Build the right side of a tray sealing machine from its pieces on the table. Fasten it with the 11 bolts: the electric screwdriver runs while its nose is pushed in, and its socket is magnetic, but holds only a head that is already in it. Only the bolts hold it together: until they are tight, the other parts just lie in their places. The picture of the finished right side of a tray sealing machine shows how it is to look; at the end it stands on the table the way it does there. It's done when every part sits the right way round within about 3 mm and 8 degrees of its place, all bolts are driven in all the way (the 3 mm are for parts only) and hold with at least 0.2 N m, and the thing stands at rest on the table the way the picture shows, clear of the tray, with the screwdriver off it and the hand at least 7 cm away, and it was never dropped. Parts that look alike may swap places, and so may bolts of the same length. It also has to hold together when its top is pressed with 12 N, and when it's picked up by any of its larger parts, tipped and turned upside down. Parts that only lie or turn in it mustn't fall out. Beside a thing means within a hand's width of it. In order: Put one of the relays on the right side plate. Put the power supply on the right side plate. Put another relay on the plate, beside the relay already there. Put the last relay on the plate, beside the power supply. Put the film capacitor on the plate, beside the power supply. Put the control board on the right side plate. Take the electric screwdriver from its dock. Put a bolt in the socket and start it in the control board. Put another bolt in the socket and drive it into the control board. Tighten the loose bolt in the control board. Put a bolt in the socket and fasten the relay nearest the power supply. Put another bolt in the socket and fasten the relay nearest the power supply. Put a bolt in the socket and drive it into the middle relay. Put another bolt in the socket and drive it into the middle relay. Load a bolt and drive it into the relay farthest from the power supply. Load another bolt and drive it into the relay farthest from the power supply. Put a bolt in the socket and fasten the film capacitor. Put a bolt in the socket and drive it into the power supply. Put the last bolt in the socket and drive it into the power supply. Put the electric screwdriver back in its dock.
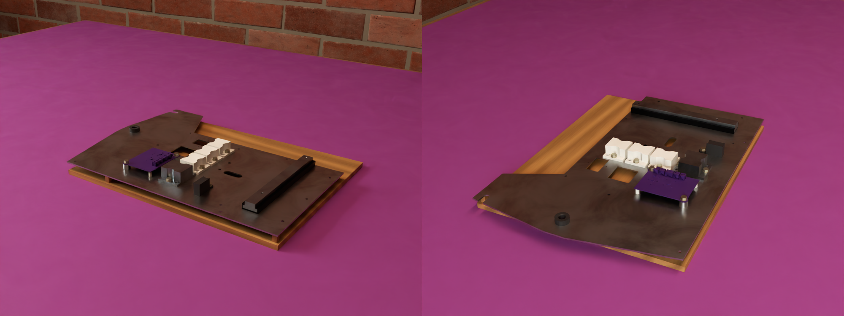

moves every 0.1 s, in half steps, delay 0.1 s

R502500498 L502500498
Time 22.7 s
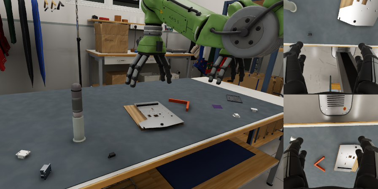C518 R583536429500600500414500450126t518426647i518574647m482574647r482426647e647495390 L504536403499600500586500551126t518574647i518426647m482426647r482574647e552496347

hold
L500498500
R500498500 L500498500
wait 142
L498500496498500502500
L492504492496498506500
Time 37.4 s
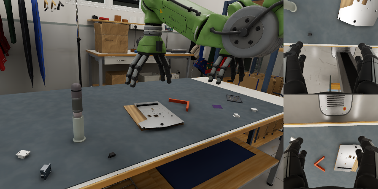C518 R583536429500600500414500450126t518426647i518574647m482574647r482426647e646495391 L504536403499600500586500551126t518574647i518426647m482426647r482574647e552496348

L485508489494496510500
L477510483491494514500
L467512477487494521500
L459514474483494525500
L453512470481492531500
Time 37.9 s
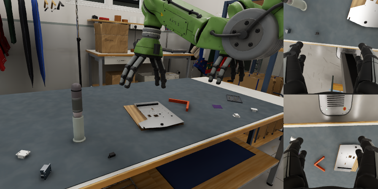C518 R583536429500600500414500450126t518426647i518574647m482574647r482426647e646495391 L498539399488599492583514554126t518574647i518426647m482426647r482574647e552497347

L444506466480492537500
L438500465478494543500e506506494
L432490467476496549500
L429478473476498555500
R502500498 L427466481479502561500
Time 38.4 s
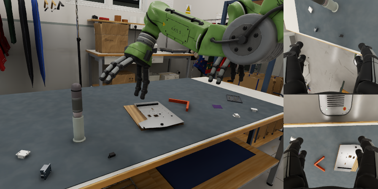C518 R583536429500600500414500450126t518426647i518574647m482574647r482426647e646495391 L481539390457585472568552552126t518574647i518426647m482426647r482574647e552499347

L432454491479508565500
L436440509479516569500
L447430528481524571500
L462422552481532573500
L481418579483542573500
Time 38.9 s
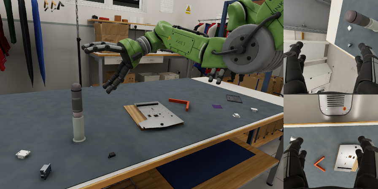C518 R583536429500600500414500450126t518426647i518574647m482574647r482426647e647495390 L461525390415539466528590533126t518574647i518426647m482426647r482574647e553504346

L505424606483554569500
L532436629481564565500
L563458645479572557500
L587486654472578547500
L597514648465576534500
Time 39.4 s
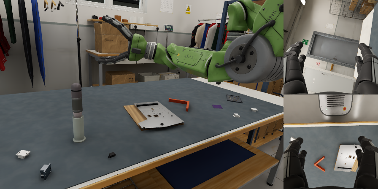C518 R583536429500600500414500450126t518426647i518574647m482574647r482426647e647495390 L464505422403479513481597515126t518574647i518426647m482426647r482574647e554508343

L590538630459568522500
L573554605454558512500
L554560582452550504500
L543560564452544500500
L542558552454542498500
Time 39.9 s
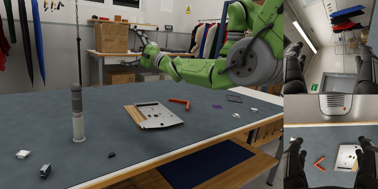C518 R583536429500600500414500450126t518426647i518574647m482574647r482426647e647495390 L485515456432481570468594494126t518574647i518426647m482426647r482574647e555509342

L546560540456544498500
L553560530456546500500
L557558518458544500500
L557550512462544498500e498486508
L555534514466546496500
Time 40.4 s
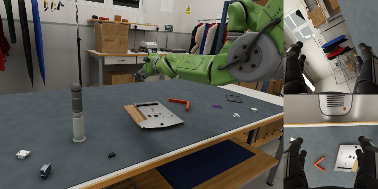C518 R583536429500600500414500450126t518426647i518574647m482574647r482426647e647495390 L499533468464516592461587470126t518574647i518426647m482426647r482574647e555507342

L545512518470546495500
L533490523474542495500
L521470523478540495500e470474549
L511458518478538497500
L504452510478534499500
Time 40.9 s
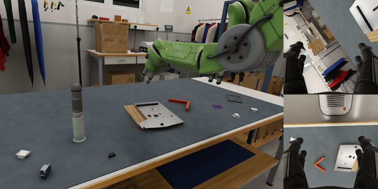C518 R583536429500600500414500450126t518426647i518574647m482574647r482426647e647495390 L511536473501541591451580465126t518574647i518426647m482426647r482574647e550502351

L500452498478532501500
L493452488476530505500
L489454478474528507500
L485460471472526507500
L482470463470522509500
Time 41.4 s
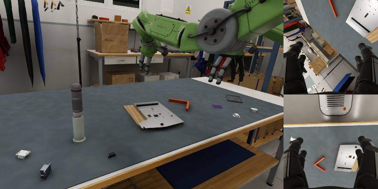C518 R583536429500600500414500450126t518426647i518574647m482574647r482426647e647495390 L510525472524560577439571464126t518574647i518426647m482426647r482574647e541494362

L478484455467518513500
L474498449463514516500
L470504445461510516500
L467508441459506516500
L465508441459502518500
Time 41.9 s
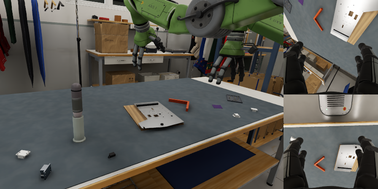C518 R583536429500600500414500450126t518426647i518574647m482574647r482426647e647495390 L504523459525583550427550454126t518574647i518426647m482426647r482574647e536486368

L463504444461500518500e489484519
L464500446465500518500
L466496449467500515500
L468492455471498515500
L472490461475498515500e495490512
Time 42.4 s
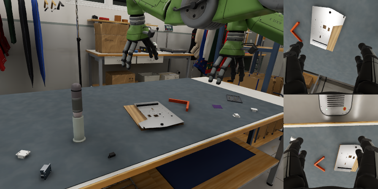C518 R583536429500600500414500450126t518426647i518574647m482574647r482426647e647495390 L494525443512597519421521442126t518574647i518426647m482426647r482574647e533481372

L477488467481498513500
L481488473484498509500
L485490479486498507500
L489494484490498506500
L496496492
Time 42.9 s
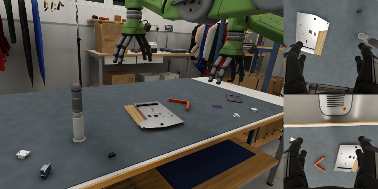C518 R583536429500600500414500450126t518426647i518574647m482574647r482426647e647495390 L487522434502600501421502438126t518574647i518426647m482426647r482574647e532478374

hold
hold
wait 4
R502500502502500500500
R504502510506498500500
R509502522510496498500
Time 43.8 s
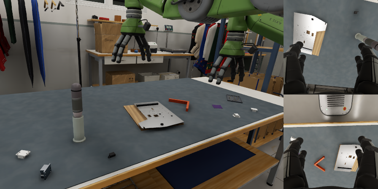C518 R583536429500600501414500450126t518426647i518574647m482574647r482426647e647495390 L486522433500600500421500438126t518574647i518426647m482426647r482574647e532478374

R511504532514496495500
R516504539516494493500
R518504549520492493500
R521502559526490491500e500498498
R523498569530488489500 Le498506502
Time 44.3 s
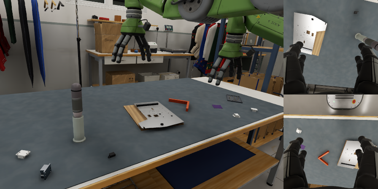C518 R586538439504599513417511446126t518426647i518574647m482574647r482426647e646496390 L486522433500600500421500438126t518574647i518426647m482426647r482574647e532478374

R527494575533486487500e500500498
R530490581535484482500
R532480589539482480500
R532474591541480476500e500504498
R532466593543478474500 L502498498
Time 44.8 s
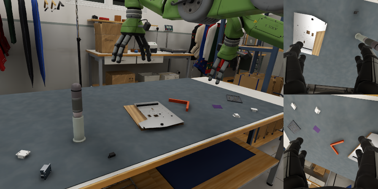C518 R594535462513589544428539442126t518426647i518574647m482574647r482426647e646497390 L486522433500600500422500438126t518574647i518426647m482426647r482574647e532478374

R530458595545476470500
R526450591547474466500e500504496
R522442587546472462500
R516434581546468458500
R505430576546466452500e500504496
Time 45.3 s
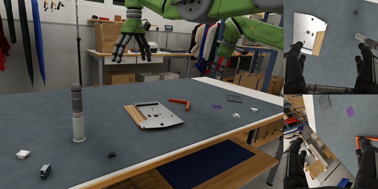C518 R602521491521555581463581454126t518426647i518574647m482574647r482426647e645498389 L486522433500600500421500438126t518574647i518426647m482426647r482574647e532478374

R495428566546466448500
R482430557546464446500
R470434545543462442500
R457442534539460438500
R447454522537458434500
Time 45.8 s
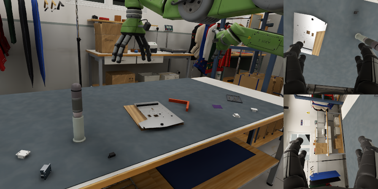C518 R598503507509515598514598484126t518426647i518574647m482574647r482426647e644500389 L486522433500600500421500438126t518574647i518426647m482426647r482574647e532478374

R437470513535456432500
R428488501533454430500
R424508491529454429500
R419526484527452427500
R417538476527450425500
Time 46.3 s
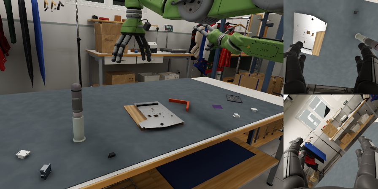C518 R579497510470490595567568528126t518426647i518574647m482574647r482426647e644501389 L486522433500600500421500438126t518574647i518426647m482426647r482574647e532478374

R417548470529450423500
R420556467529448421500
R426558465531446421500
R434556465535446422500
R444556466539444422500
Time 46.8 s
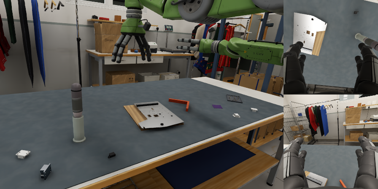C518 R556510502428505569569500572126t518426647i518574647m482574647r482426647e640501393 L486522433500600500421500438126t518574647i518426647m482426647r482574647e532478374

R457554468541442424500
R471550469543440426500e476486547
R487546475541440430500
R503542480539440434500
R519542483537440436500
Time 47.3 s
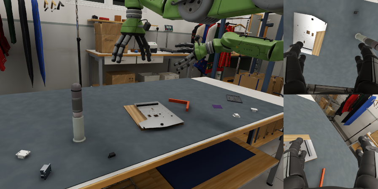C518 R545525494416540536504439579126t518426647i518574647m482574647r482426647e634500403 L486522433500600500421500438126t518574647i518426647m482426647r482574647e532478374

R534538489533440438500e478476545
R546530494529442443500
R556526498526444445500
R562520501522446449500
R566512505520448451500
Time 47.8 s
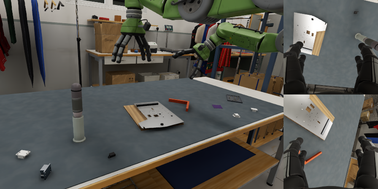C518 R557537491439578511429439535126t518426647i518574647m482574647r482426647e629494416 L486522433500600500421500438126t518574647i518426647m482426647r482574647e532478374

R568504507516452453500
R570498509512456457500
R569494511508460462500
R565490511506462464500
R560486509504466466500
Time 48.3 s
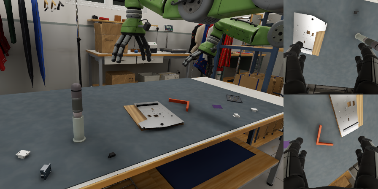C518 R574538493467594503406467495126t518426647i518574647m482574647r482426647e627490422 L486522433500600500421500438126t518574647i518426647m482426647r482574647e532478374

R554484510503470470500
R548484508503474476500
R542484506501480480500
R536486504499484482500
R528488505499486486500
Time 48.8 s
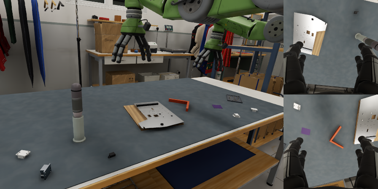C518 R589535496491600501405492469126t518426647i518574647m482574647r482426647e625486426 L486522433500600500421500438126t518574647i518426647m482426647r482574647e532478374

R520492503500490490500
R512494501500496494500
hold
hold
hold
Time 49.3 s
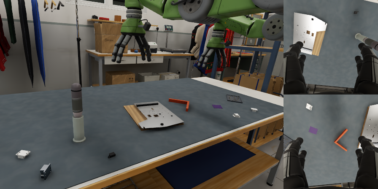C518 R594533497499600500408500462126t518426647i518574647m482574647r482426647e625485428 L486522433500600500421500438126t518574647i518426647m482426647r482574647e532478374

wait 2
R500500498 L502500498
R500508498 L502508498
R502520498 L500520498e498526504
R502534498 L500534498
R500546498e500548500 L502546498e498550504
R500552498e498560502 L502552498e498560504
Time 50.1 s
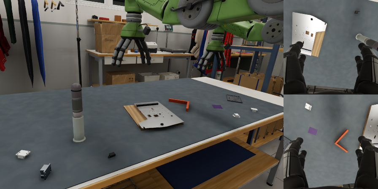C518 R594538497500600500408500462126t518426647i518574647m482574647r482426647e625488427 L486526433500600499421500438126t518574647i518426647m482426647r482574647e532482374

R502562498e498566500 L502562498e498566502
R502562498e498564500 L500564498e498564502
R502564498e498566500 L500564498e498564502
R500558498e498562502 L502558498e498562502
R500552498e498554502 L502552498e498556502
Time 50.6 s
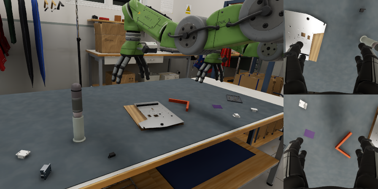C518 R594555497500600500408500462126t518426647i518574647m482574647r482426647e625506427 L486543433500600499422500438126t518574647i518426647m482426647r482574647e532500374

R500542498e498544500 L502542498
R502530498 L502530498
R502516498e500518500 L502516498
hold
hold
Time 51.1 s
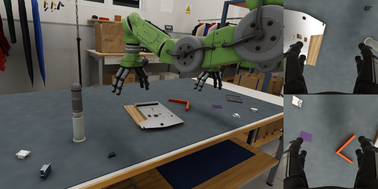C518 R594565497499600500408500462126t518426647i518574647m482574647r482426647e625516427 L486554433500600500421500438126t518574647i518426647m482426647r482574647e532510374

L500498498
hold
hold
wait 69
Rt500503500i500497500m500497500r500503500
R510500502502506502500t500508500i500492500m500492500r500508500
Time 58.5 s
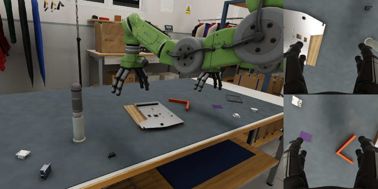C518 R594565497499600500408500462126t518426647i518574647m482574647r482426647e625516427 L486554433500600500421500438126t518574647i518426647m482426647r482574647e532510374

R522502507502516504500t500512500i500488500m500488500r500512500
R541504516502532508500t500510500i500489500m500489500r500511500
R559506525503546512500t500507500i500489500m500489500r500511500
R576508533503558514500t500506500i500489500m500489500r500511500
R584508538501566518500t500505500i500489500m500489500r500511500
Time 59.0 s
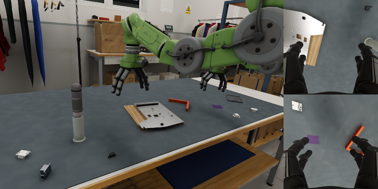C518 R604566502493600503401493489100t518441647i518557647m482557647r482443647e629517427 L486554433500600500421500438126t518574647i518426647m482426647r482574647e532510374

R588506540499568520500t500506500i500489500m500489500r500511500
R590504542497568520500t500507500i500489500m500489500r500511500
R590502540495568520500t500508500i500489500m500489500r500511500
R588502536493568520500t500509500i500488500m500489500r500511500
R591502524489572523500t500509500i500488500m500488500r500512500
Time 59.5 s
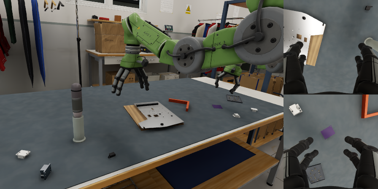C518 R628568514477597509418476551072t518452647i518540647m482540647r482460647e639516431 L486554433500600500421500438126t518574647i518426647m482426647r482574647e532510374

R590504508487574525500t500509500i500494500m500494500r500506500
R592506490483576529500t500510500i500494500m500494500r500506500
R591508476479576531500t500512500m500496500
R593508470475576531500t500504499i500492498m500492498r500508498
R593508470473574531500t500515496i500476492m500476492r500524492e546496492
